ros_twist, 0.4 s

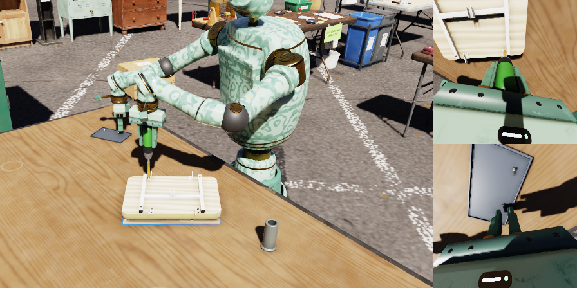R 521 -296 32, -1 -1 -100, -28 -96 1, 14. L 552 155 184, 0 0 -100, 76 -65 0, 33. Base. Camera 963 1350 849, -43 -77 -47, -89 46 6

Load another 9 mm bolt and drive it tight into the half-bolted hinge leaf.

right_twist: {linear: {x: 0.000, y: 0.000, z: 0.000}, angular: {x: 0.00, y: 0.00, z: 0.00}}
right_gripper: {position: 0.014}
left_twist: {linear: {x: -0.002, y: -0.001, z: -0.003}, angular: {x: 0.00, y: 0.00, z: 0.00}}
left_gripper: {position: 0.023}
cmd_vel: {linear: {x: 0.000, y: 0.000}, angular: {z: 0.000}}
